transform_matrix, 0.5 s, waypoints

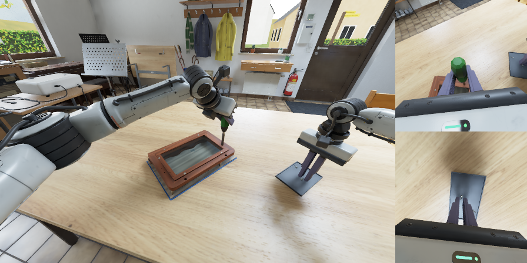R 503 -393 20, 0 0 -100, 87 49 0, 10. L 651 -116 169, 55 -45 -70, -64 -77 0, 30. Base. Camera 159 0 438, 84 0 -55, 0 -100 0
right matrix: -0.490 0.872 0.000 0.503 0.872 0.490 0.000 -0.393 0.001 0.000 -1.000 0.020; gripper: 0.010
left matrix: 0.538 -0.639 0.550 0.651 -0.450 -0.769 -0.454 -0.116 0.713 -0.003 -0.701 0.169; gripper: 0.030
base: 0.000 0.000 0.000

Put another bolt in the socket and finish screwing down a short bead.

right matrix: -0.489 0.872 0.001 0.503 0.872 0.489 0.001 -0.393 0.000 0.001 -1.000 0.012
left matrix: 0.536 -0.639 0.551 0.651 -0.450 -0.769 -0.454 -0.116 0.714 -0.004 -0.700 0.170; gripper: 0.000
